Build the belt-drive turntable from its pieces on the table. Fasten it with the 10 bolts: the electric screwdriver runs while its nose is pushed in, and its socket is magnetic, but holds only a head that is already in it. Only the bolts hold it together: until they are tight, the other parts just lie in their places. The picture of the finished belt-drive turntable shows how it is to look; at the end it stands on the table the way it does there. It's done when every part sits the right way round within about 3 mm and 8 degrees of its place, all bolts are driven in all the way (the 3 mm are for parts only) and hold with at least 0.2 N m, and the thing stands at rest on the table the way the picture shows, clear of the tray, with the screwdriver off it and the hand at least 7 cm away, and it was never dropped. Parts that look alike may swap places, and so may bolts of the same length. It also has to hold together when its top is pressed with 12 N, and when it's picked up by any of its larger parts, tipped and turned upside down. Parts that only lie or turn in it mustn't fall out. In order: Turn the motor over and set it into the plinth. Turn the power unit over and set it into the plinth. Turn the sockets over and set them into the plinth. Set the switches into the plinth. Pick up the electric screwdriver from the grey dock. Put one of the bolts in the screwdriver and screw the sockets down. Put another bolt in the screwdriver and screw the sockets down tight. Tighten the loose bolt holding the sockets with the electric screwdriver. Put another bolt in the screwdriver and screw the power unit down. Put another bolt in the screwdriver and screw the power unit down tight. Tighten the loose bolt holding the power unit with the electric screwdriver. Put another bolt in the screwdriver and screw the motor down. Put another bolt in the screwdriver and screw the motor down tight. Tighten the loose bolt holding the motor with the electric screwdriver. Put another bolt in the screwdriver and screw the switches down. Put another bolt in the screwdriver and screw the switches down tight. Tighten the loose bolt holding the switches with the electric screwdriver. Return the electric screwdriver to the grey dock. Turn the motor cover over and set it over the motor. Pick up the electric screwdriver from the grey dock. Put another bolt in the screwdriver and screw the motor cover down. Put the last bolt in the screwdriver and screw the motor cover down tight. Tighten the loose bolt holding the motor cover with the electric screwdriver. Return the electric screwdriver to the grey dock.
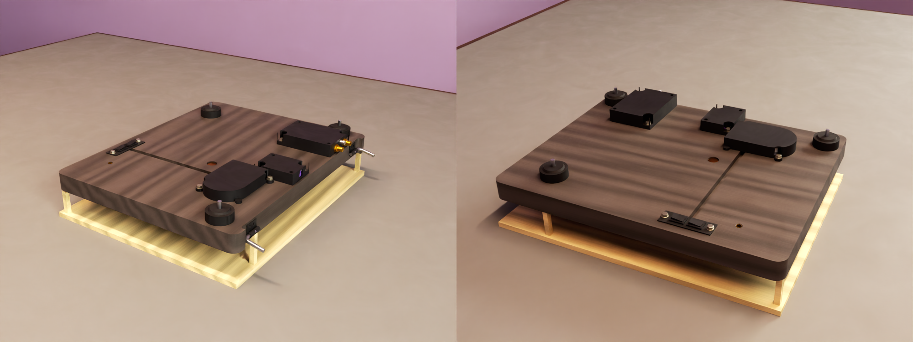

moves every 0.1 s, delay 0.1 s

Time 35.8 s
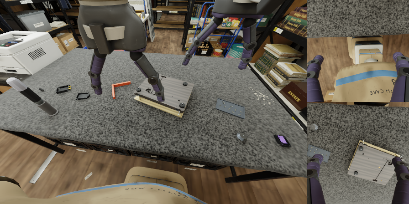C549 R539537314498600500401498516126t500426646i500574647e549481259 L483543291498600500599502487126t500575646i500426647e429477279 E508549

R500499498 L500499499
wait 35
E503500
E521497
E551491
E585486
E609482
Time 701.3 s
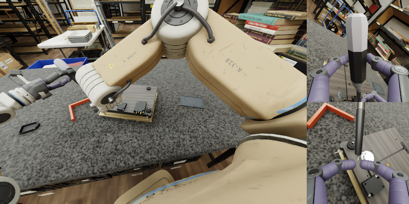C546 R436593339457567561562472574005t500489630i500511631e510512310 L410562350546503589560425472025t500521645i500479646e402582247 E471546

R505503496
R504502496
hold
hold
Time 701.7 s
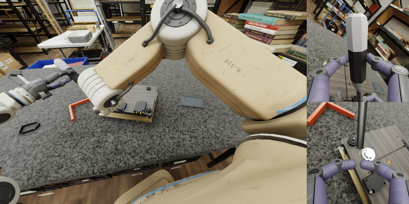C546 R437595337457566561562472574005t500489630i500511631e510513310 L410562350546503589560425472025t500521645i500479646e402582247 E471546

hold
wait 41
R504495496 L506497499501500503500
R508490492 L512496499503500508500
R513485489499501500500 L518495500506500513500
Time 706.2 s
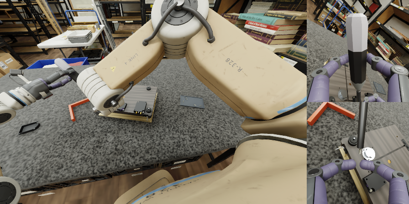C546 R438594336457567561562472574005t500489630i500511631e510512310 L411561350546503589563428471025t500521645i500479646e402582247 E471546

R519482489499503500500 L522494500508500517500
R527487498497507501500 L524494500509501519500
R534495512494512501500 L524495500509501519500
R537501521492516501500 L523494501508500519500
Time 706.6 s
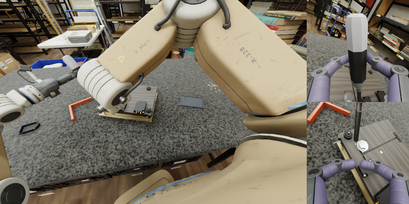C546 R447588334461568562567475570005t500489630i500511631e514507310 L420560351545504589578450463025t500521645i500479646e405585248 E471546

R540503524492517501500 L524493501508500519500
R540504524492517501500 L524493500509501519500
R539505525492518501500 L524494500509501519500
R539505524491518501500 L519499500507500516500
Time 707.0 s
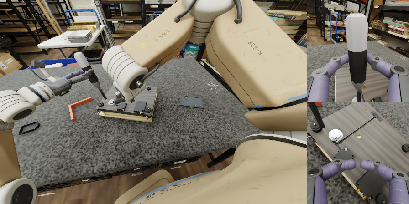C546 R465591345475575561584485553005t500489630i500511631e524506317 L429559351544506590589481458025t500521645i500479646e408586248 E471546

R539505521491517502500 L513506500505500510500
R541506518491517502500 L508509499503501505500
R542507516490517502500 L503509498
R543507515490517502500 L500505498
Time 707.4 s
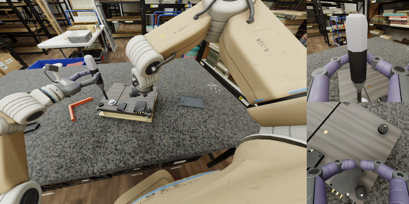C546 R482594354487583555595494531005t500489630i500511631e537508325 L434562351544506590590496457025t500521645i500479646e411589246 E471546

R543508515490517503500
R542508514490517503500
R544508513490517503500
R544508511490517503500e535508504
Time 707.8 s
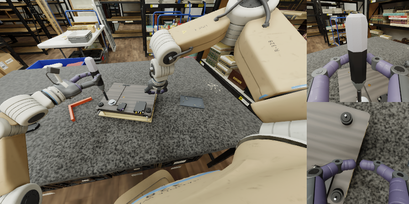C546 R502598361496590543600502506005t500489630i500511631e553511330 L434563351544506590590495456025t500521645i500479646e411590245 E471546

R543509510489517503500
R544510507488517504500
R544511504488517504500
R544512504488518504500
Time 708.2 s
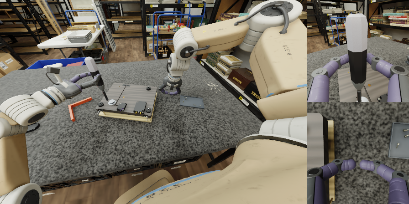C546 R522604365499596527598507479005t500489630i500511631e571516330 L434563351544506590590495456025t500521645i500479646e411590245 E471546

R545512504488518505500
R542512504489517505500 L500498498500499500500
R540513503489516504500
R527515501493511502500
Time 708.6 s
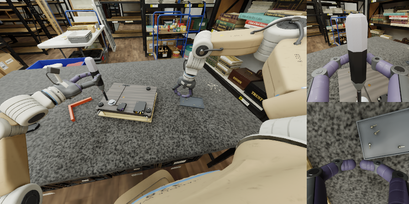C546 R541610367496599510588508452005t500489630i500511631e586523328 L434564351543506590590495457025t500521645i500479646e411590245 E471546

R512518500497505501500e501508502
R502515499
R500510499
R500504499
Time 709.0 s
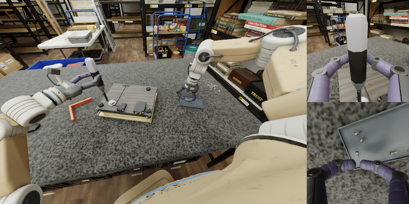C546 R546619367495600505584507446005t500489630i500511631e589528327 L433564351543506590590495457025t500521645i500479646e411591245 E471546

hold
R499498498
hold
hold
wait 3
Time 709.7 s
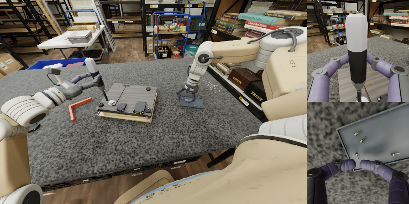C546 R546620367495600505584507446005t500489630i500511631e589528328 L434564351543506590590495457025t500521645i500479646e411591245 E471546

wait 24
L499500499
L499503499
L498505499
L498504499
L499502498
